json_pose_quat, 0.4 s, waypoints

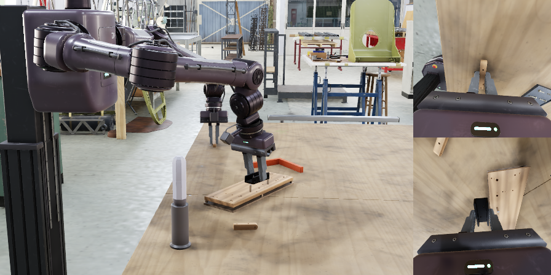R 553 -89 854, 14 19 -97, -81 59 0, 29. L 377 615 777, 3 -23 -97, 99 13 0, 12. Base. Camera 558 -1449 1265, -10 97 -22, 99 10 0
{"right": {"position": [0.553, -0.089, 0.854], "rotation": [0.108, -0.451, 0.884, 0.055], "gripper": 0.029}, "left": {"position": [0.377, 0.615, 0.777], "rotation": [0.087, 0.655, 0.747, -0.075], "gripper": 0.012}, "base": [0.000, 0.000, 0.000]}

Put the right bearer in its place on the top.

{"right": {"position": [0.558, -0.008, 0.851], "rotation": [0.107, -0.467, 0.876, 0.055], "gripper": 0.000}, "left": {"position": [0.376, 0.615, 0.777], "rotation": [0.087, 0.653, 0.748, -0.076], "gripper": 0.000}, "base": [0.000, 0.001, 0.000]}
